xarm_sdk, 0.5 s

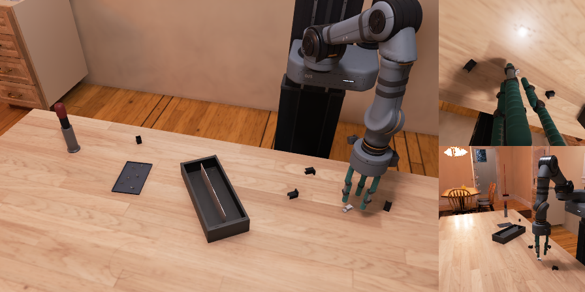R 473 174 60, 0 0 -100, 96 -28 0, 46. Base. Camera 1293 -24 886, -74 -21 -64, -26 96 -1
arm.set_servo_cartesian([473.2, 173.9, 59.9, -180.0, 0.1, 73.5])
arm.set_gripper_position(308)
base.move(0.0, 0.0, 0.0)

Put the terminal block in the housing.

arm.set_servo_cartesian([474.8, 169.4, 33.3, -180.0, 0.1, 73.5])
arm.set_gripper_position(222)
